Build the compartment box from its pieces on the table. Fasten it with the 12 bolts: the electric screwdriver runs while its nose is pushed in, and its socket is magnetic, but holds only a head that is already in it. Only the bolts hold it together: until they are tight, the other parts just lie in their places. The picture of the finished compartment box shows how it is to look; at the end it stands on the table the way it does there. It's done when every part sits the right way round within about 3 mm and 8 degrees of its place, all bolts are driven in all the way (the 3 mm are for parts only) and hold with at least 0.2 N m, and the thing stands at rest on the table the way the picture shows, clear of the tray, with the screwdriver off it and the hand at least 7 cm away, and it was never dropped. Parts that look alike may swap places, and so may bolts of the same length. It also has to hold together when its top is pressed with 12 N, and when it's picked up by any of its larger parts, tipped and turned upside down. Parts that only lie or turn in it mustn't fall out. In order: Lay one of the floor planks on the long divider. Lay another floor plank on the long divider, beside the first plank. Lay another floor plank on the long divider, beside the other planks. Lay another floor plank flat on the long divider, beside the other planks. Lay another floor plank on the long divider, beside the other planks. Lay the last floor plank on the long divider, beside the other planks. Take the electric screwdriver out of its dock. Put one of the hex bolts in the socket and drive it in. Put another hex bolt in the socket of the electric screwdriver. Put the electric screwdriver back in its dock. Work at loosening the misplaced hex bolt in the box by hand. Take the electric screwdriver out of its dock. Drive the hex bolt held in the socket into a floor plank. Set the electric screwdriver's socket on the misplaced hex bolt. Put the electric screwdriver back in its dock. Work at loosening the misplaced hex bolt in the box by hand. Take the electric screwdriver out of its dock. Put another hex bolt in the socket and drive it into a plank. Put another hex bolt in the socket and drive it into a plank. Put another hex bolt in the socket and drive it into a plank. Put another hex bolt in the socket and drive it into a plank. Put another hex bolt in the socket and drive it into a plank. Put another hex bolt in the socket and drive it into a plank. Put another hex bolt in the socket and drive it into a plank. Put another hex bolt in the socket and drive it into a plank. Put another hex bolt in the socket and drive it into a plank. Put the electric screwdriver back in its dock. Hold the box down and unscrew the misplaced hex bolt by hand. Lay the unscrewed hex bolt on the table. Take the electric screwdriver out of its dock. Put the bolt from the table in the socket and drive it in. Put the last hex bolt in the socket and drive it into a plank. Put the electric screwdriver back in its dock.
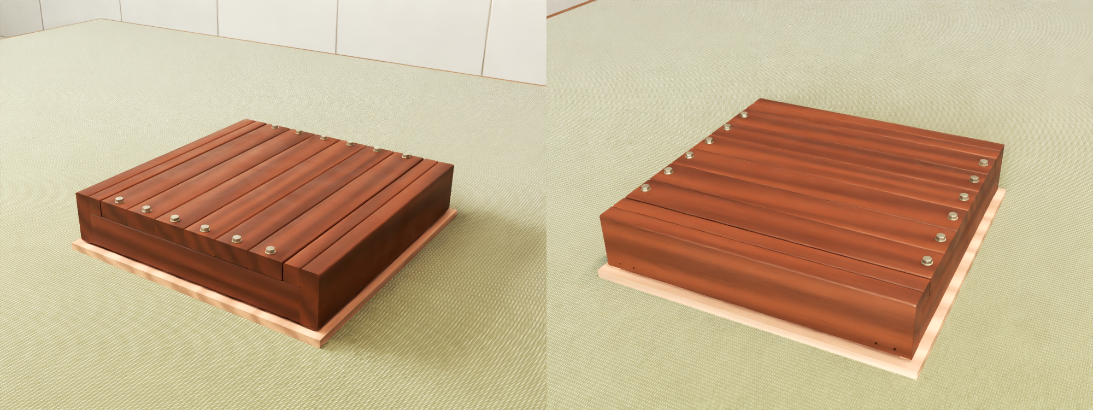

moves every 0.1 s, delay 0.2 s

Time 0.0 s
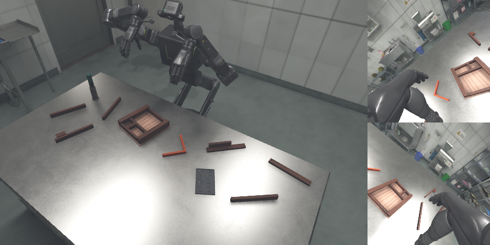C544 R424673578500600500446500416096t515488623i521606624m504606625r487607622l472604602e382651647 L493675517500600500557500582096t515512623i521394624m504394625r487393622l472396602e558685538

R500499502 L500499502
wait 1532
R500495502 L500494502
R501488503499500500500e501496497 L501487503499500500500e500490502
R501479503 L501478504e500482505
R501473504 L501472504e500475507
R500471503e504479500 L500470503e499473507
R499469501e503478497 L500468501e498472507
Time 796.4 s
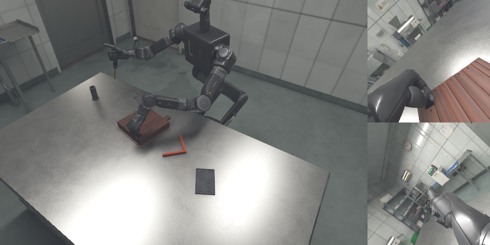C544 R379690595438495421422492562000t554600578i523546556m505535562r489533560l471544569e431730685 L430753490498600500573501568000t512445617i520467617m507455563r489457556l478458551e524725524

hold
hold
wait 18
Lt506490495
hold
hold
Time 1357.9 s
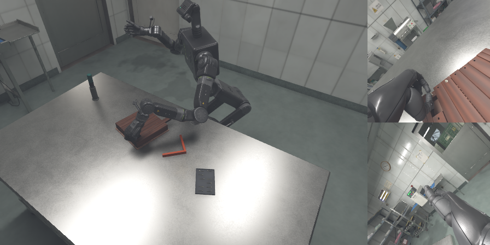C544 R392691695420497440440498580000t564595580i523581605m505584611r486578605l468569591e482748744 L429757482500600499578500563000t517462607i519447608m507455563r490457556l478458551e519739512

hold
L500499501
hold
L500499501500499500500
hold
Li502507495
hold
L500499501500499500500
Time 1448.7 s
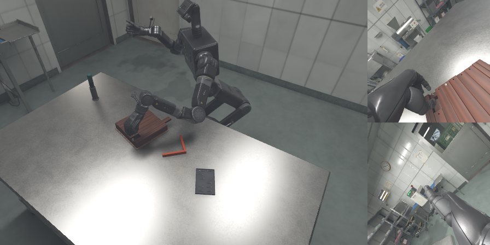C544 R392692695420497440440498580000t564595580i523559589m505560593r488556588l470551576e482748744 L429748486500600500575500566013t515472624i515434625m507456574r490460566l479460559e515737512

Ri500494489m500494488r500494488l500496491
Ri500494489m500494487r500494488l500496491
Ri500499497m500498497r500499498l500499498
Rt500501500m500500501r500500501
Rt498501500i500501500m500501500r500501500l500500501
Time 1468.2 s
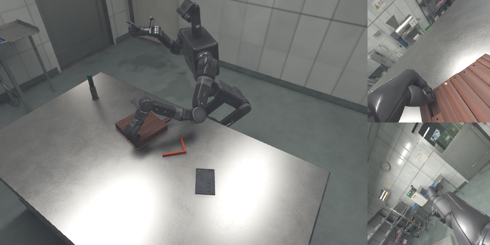C544 R392692695420497440440498580000t554600578i523546556m505544553r488542546l471543547e482748744 L428755483500600500575500566000t515462626i520456623m507455570r490458562l479459556e516739513

hold
Lt504489496
hold
Lt502502500i498489503
Lt503505500i498485503
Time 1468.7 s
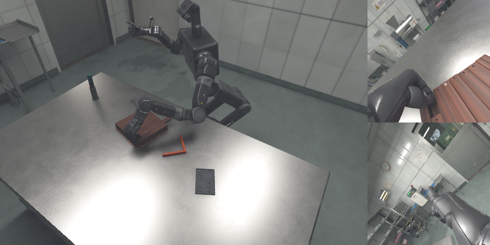C544 R392692695420497440440498580000t554600578i523546556m505544553r488542546l471543547e482748744 L428755483500600500575500566000t515462625i518457623m507455570r490458562l479459556e516739513

Lt502505500i497485503
Lt497503500i500487502
Lt492500500i505492501
Lt490496500i509500500
Lt491494500i508504500
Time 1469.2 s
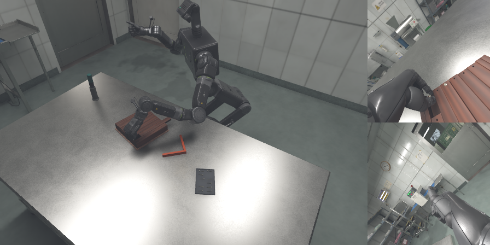C544 R392692695420497440440498580000t554600578i523546556m505544553r488542546l471543547e482748744 L428755482500600500575500566002t516467625i517446626m507455570r490458562l479459556e516739513

Lt498493499i502506499
Lt505491499i497509498
Lt508489498i495511497
Lt510494499i496508497
Lt509494499
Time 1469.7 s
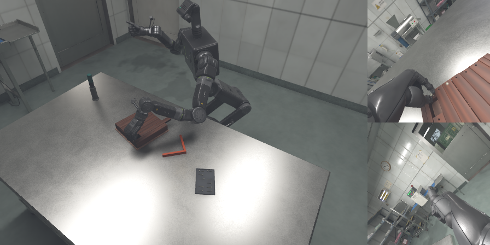C544 R392691694420497440440498580000t554600578i523546556m505544553r488542546l471543547e482748744 L428755482500600500575500567000t508462625i525448626m507455570r490458562l479459556e517739513

Lt508493498
Lt504492497i499501499
Lt503492497i498502499
Lt503491497
Lt503490496
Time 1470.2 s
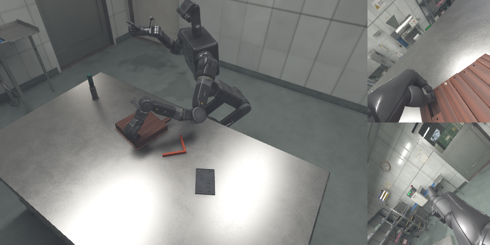C544 R392691695420497440440498580000t554600578i523546556m505544553r488542546l471543547e482748744 L428755482500600500575500566000t516461626i521455624m507455570r490458562l479459556e516739513

Lt504490496i499503499
hold
Lt502502500i498492502
Lt502505500i498489502
Lt502506500i498487502
Lt499504500i499489502
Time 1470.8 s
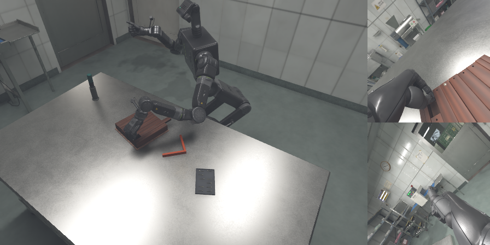C544 R392692695420497440440498580000t554600578i523546556m505544553r488542546l471543547e482748744 L428755483500600501575500566000t516461625i518455624m507455570r490458562l479459556e516739513

Lt494502500i504496501
Lt490497500i509502500
Lt490495500i509505500
Lt495494500i504506500
L500499501t503492499i499509498
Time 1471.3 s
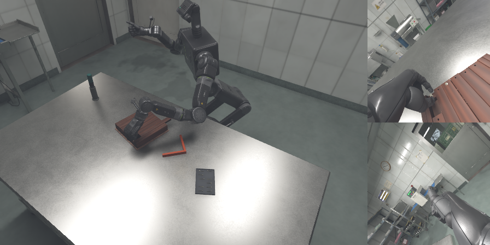C544 R392691694420497440440498580000t554600578i523546556m505544553r488542546l471543547e482748744 L428755482500600500575500566003t511467625i521443626m507455570r490458562l479459556e516739513

Lt507490498i494513496
Lt509490498i495511496
Lt510494499i496508497
Lt508494499i498503499
Lt507493498i499501500
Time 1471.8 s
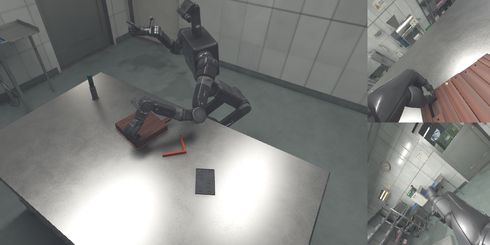C544 R392691694420497440440498580000t554600578i523546556m505544553r488542546l471543547e482748744 L428755482500600500575500567000t509460625i522452625m507455570r490458562l479459556e516739513

Lt505492497
Li499501499
Lt505491497i499502499
Lt505490497i498502499
Lt505490496i499502499
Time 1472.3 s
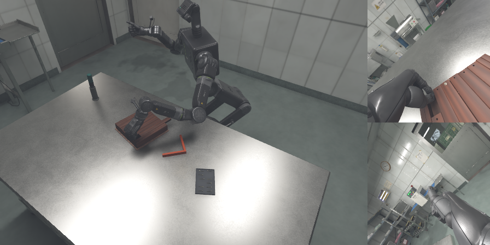C544 R392691695420497440440498580000t554600578i523546556m505544553r488542546l471543547e482748744 L428755483500600500575500566000t515461625i520456623m507455570r490458562l479459556e516739513

hold
Lt503504500i498489503
Lt504507500i498486503
Lt503506500i498486503
Lt497503500i501489502
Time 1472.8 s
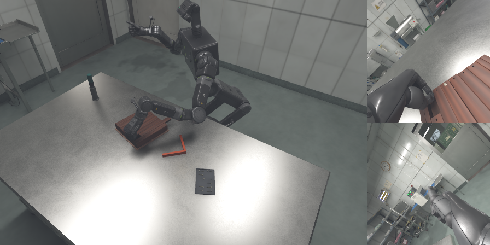C544 R392692695420497440440498580000t554600578i523546556m505544553r488542546l471543547e482748744 L428755483500600500575500566000t514462625i518456623m507455570r490458562l479459556e516739513

Lt491499500i507499500
Lt489495500i509504500
Lt493494500i507505500
Lt500493500i501507499
Lt505491499i496510498
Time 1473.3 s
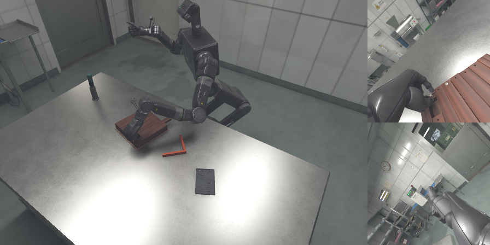C544 R392691694420497440440498580000t554600578i523546556m505544553r488542546l471543547e482748744 L428755482500600500575500567002t509466625i523444626m507455570r490458562l479459556e516739513

Lt508489498i495511497
Lt510494499i496508497
hold
Lt508493498
Lt505492497i499498500
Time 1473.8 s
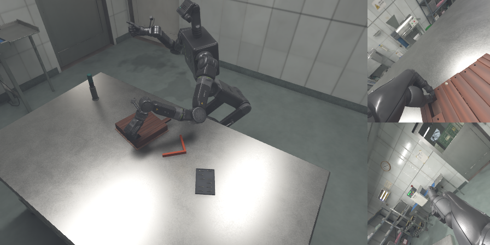C544 R392691695420497440440498580000t554600578i523546556m505544553r488542546l471543547e482748744 L428755482500600500575500566000t510461625i521455624m507455570r490458562l479459556e517739513

Lt505491497
Lt505490496i498499500
Lt506489496
hold
hold
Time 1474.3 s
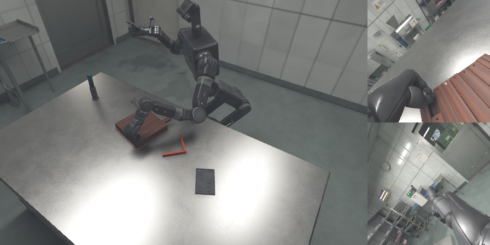C544 R392691695420497440440498580000t554600578i523546556m505544553r488542546l471543547e482748744 L428755482500600500575500566000t514462625i519458622m507455570r490458562l479459556e516739513

Lt504491497i500498501
Lt504497498i499491502
Lt504504500i497485504
Lt504505500i497484503
hold
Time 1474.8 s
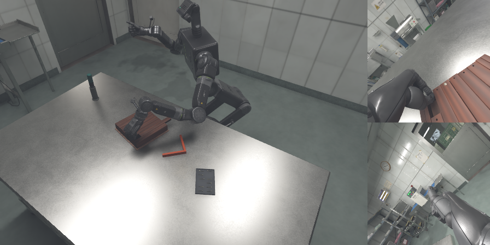C544 R392692695420497440440498580000t554600578i523546556m505544553r488542546l471543547e482748744 L428755483500600500575500566000t513463624i519458622m507455570r490458562l479459556e516739513

Lt501502500i498486503
Lt499501500i499488503
Li501494502
Lt500499500i500501499m500500501
Lt500499500i499498500m500501504r500501503l500501502
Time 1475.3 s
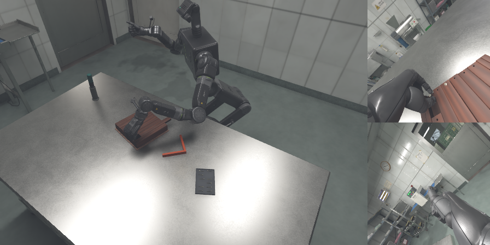C544 R392692695420497440440498580000t554600578i523546556m505544553r488542546l471543547e482748744 L428755482500600500575500566004t516468625i516443626m507455570r490458562l479459556e516739513

Lr500502504l500502503
Li499496500m500501503l500501503
Lt499501500
Ll500500501
hold
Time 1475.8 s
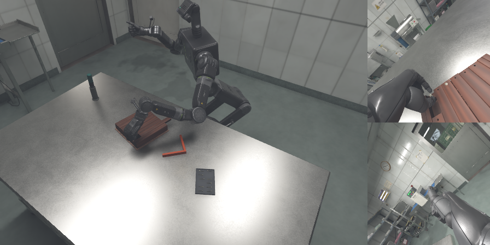C544 R392691694420497440440498580000t554600578i523546556m505544553r488542546l471543547e482748744 L428755482500600500575500566004t515467624i516441625m507456574r490460566l479461559e516739513

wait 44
Lt501499500i500499500
L501499499t500499500i500500501
hold
L502500498
hold
L502499499
hold
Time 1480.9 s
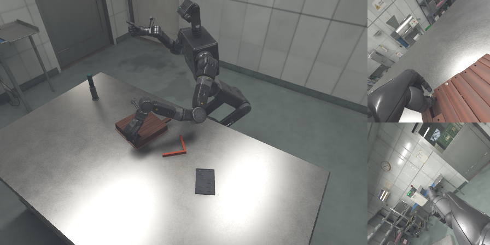C544 R392691695420497440440498580000t554600578i523546556m505544553r488542546l471543547e482748744 L428755482500600500575500566005t515467625i516439626m507457574r490460566l479461560e517739513

hold
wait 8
Lt500495500i501507500
hold
Lt500495500i501508499
Lt500498499
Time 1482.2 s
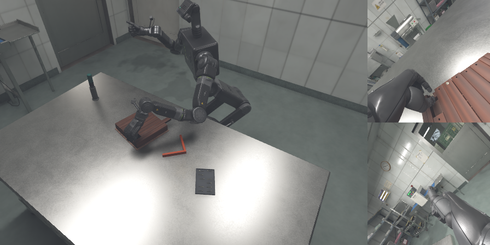C544 R392691695420497440440498580000t554600578i523546556m505544553r488542546l471543547e482748744 L429755481500600500575500566003t515466625i516441626m507457574r490460566l479461560e517739513

Lt501493497i501508497m500500498r500500498l500500499
Lt502489496i502511496m500500497r500500497l500500497
Lm500500497l501500497
Lt501490497m500500497r500500497
Lm500500497r500500497l501499498
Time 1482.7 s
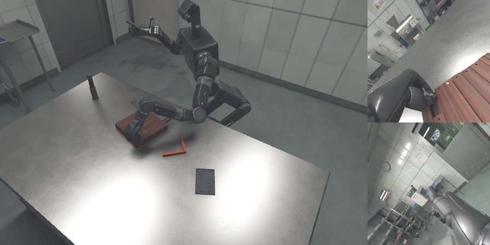C544 R392692694420497440440498580000t554600578i523546556m505544553r488542546l471543547e482748744 L429755481500600500575500566000t515463624i517446626m507456572r490460564l479461558e517739513

Lm500500497l500500498
Lm500500497r500500497l500500498
Lt503490497m500500497l500500498
Lm500500497r500500497l500499498
Lt504490497m500500497r499499498l500499498
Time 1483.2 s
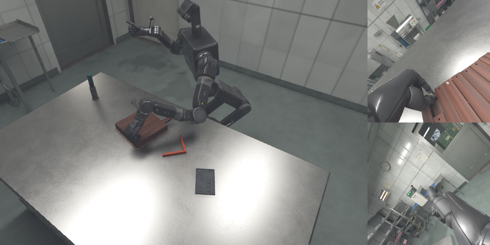C544 R392691694420497440440498580000t554600578i523546556m505544553r488542546l471543547e482748744 L429755481500600500575500566000t513463624i517447626m507456568r491460560l479461555e517739513

Lm500499498
Lm500499498r500499499l500499499
Lr500499499l500499499
Lr500499499
Lr500499499
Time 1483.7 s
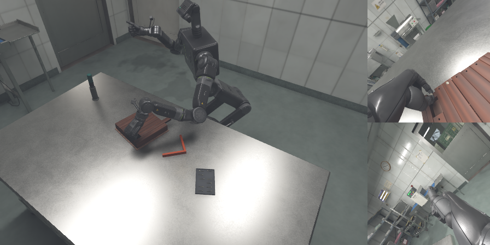C544 R392691694420497440440498580000t554600578i523546556m505544553r488542546l471543547e482748744 L429755481500600500575500566000t515463624i517447626m507456563r490459557l479459552e517739513

Lr500499499
Lr499499499
Lr499499499
hold
Lt501492497i501508497m500500501r500500501l500500501
Lt500502500i501498500m500500502r500501502
Lt499505500i501495500m500500503r500501502l500501502
Lt497503500i503497500r500501502l501501502
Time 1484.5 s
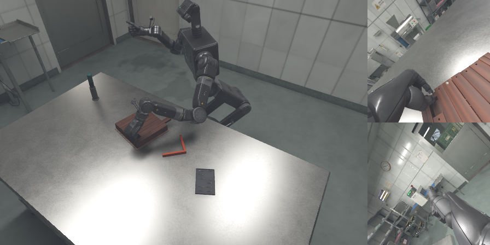C544 R392691694420497440440498580000t554600578i523546556m505544553r488542546l471543547e482748744 L429755481500600500575500566000t515463624i517447626m507455563r490458556l478458551e517739513

Lt494500500i506500500m500500502r500500502
Lt492496500i507503500m500500502r500500502l501500502
Lt493495500i506504500
Lt499494500i501506500m500500502r500500501
Lt504491499i497509498r500500501l500500501
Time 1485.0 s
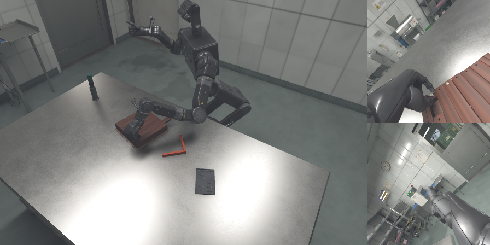C544 R392692695420497440440498580000t554600578i523546556m505544553r488542546l471543547e482748744 L428755481500600500575500566000t508465624i525445626m507455567r490459560l479459555e517739513

Lt507489498i495511496
Lt509494499i496507498
Lr500500501
Lt508493498i497506498
Lt506491497i497508497m500500501
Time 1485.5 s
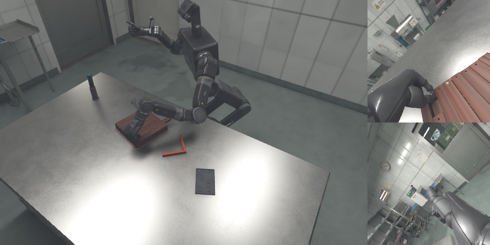C544 R392692695420497440440498580000t554600578i523546556m505544553r488542546l471543547e482748744 L429755481500600500575500566000t512462625i523450626m507455569r490459561l478459556e517739513

Lt504490496
Lt503491496i498507497
L501498498499499500500t502491496l501500501
Lt502491496i499506497
hold
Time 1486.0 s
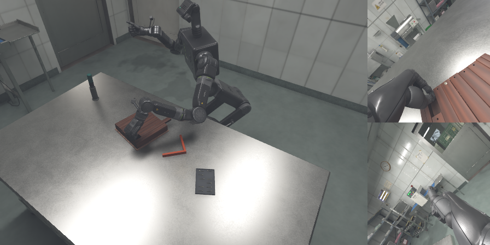C544 R392691695420497440440498580000t554600578i523546556m505544553r488542546l471543547e482748744 L428755482500600500575500566000t518460624i519453625m507455569r490459562l479459556e517739513

L502499499500500500500t499503500i498494501
Lt500506501i498491502
Lt500507501i498490502
Lt498505500i500494500
Lt494502500i505498500
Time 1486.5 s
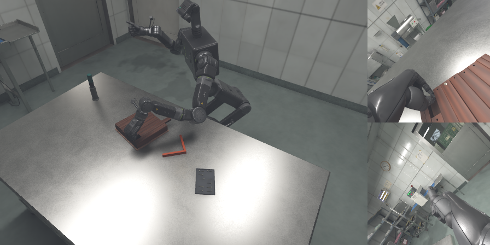C544 R392692695420497440440498580000t554600578i523546556m505544553r488542546l471543547e482748744 L428755482500600500574500567000t518464624i516446626m507455570r490459562l479459557e517739513

Lt490497500i509502500
Lt490495500i509505500
Lt495494500i504506500
Lt502492499i498508498
L500499501t507490498i495511497
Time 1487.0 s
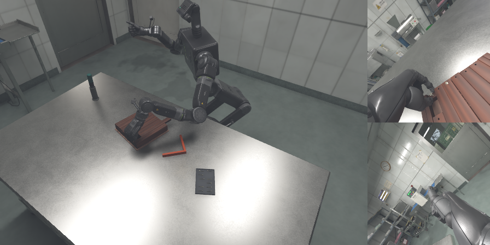C544 R392691694420497440440498580000t554600578i523546556m505544553r488542546l471543547e482748744 L429755481500600500574500567000t508464625i526445626m507455570r490459562l479459557e517739513

Lt509490498i495512496
Lt509494499i496508497
Lt508494498
Lt506493498
Lt505492497i499499500
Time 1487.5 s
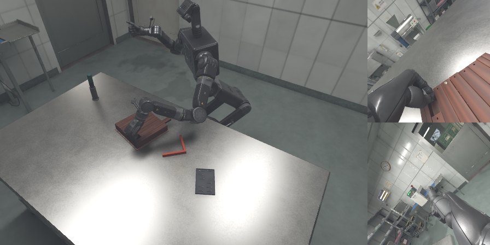C544 R392691695420497440440498580000t554600578i523546556m505544553r488542546l471543547e482748744 L429755482500600500574500567000t514461625i520458623m507455570r490459562l479459557e517739513

Lt506491497
Lt506490496i499500500
Li499500500
hold
hold
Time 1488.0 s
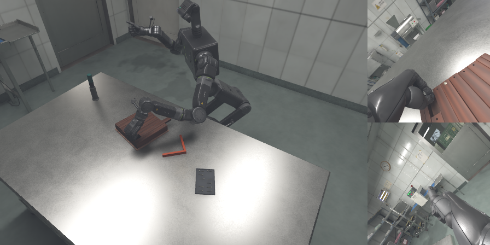C544 R392692695420497440440498580000t554600578i523546556m505544553r488542546l471543547e482748744 L428755482500600500575500567000t514462624i519458622m507455570r490459562l479459557e517739513

Lt504503500i497487503
Lt505506500i497484503
Lt504505500
Lt498502500i502490501
Lt492499500i507498500
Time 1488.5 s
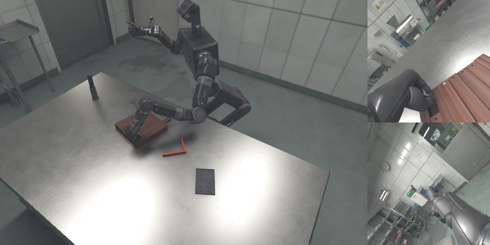C544 R392692695420497440440498580000t554600578i523546556m505544553r488542546l471543547e482748744 L428755482500600500575500567000t516465624i517452624m507455570r490459562l479459557e517739513

Lt489496500i509504500
Lt493494500i507505500
Lt499493499i501507499
Lt505491499i496510498
Lt508490498i495512496
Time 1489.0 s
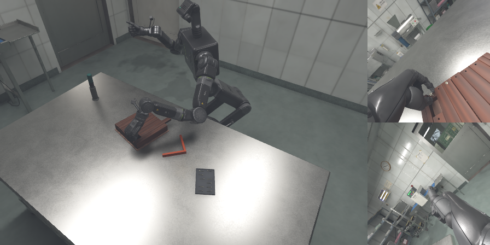C544 R392691694420497440440498580000t554600578i523546556m505544553r488542546l471543547e482748744 L429755480500600500574500567000t508463625i526446626m507455570r490459562l479459557e517739513

Lt509494499i496509497
hold
Lt506494498i499501500
Lt504493497i498501499
Li498502499
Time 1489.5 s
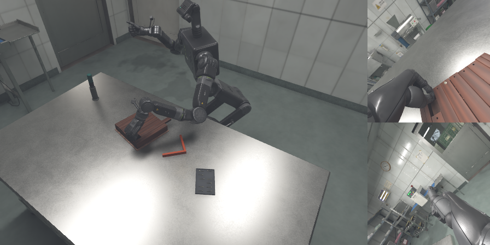C544 R392691695420497440440498580000t554600578i523546556m505544553r488542546l471543547e482748744 L429755481500600500574500567000t515460625i521455624m507455570r490459562l479459557e517739513

Lt505492496
Lt505491497i499503499
Lt505491497
hold
Lt503492497i499501499
